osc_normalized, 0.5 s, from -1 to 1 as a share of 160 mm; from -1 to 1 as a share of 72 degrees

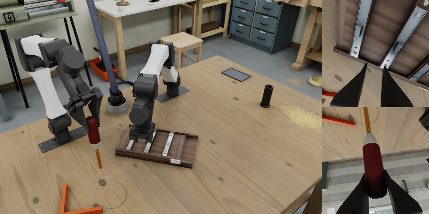R 377 -263 260, 71 8 -70, -12 99 -1, 35. L 334 -68 63, 5 -23 -97, 65 75 -14, 32. Camera 1027 -464 782, -67 47 -58, 59 81 -2

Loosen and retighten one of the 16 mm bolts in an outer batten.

[-0.100, -0.356, -0.011, 0.002, 0.003, -0.141, 0.20, -0.278, -0.227, -0.032, 0.188, -0.193, -0.131, 0.15]
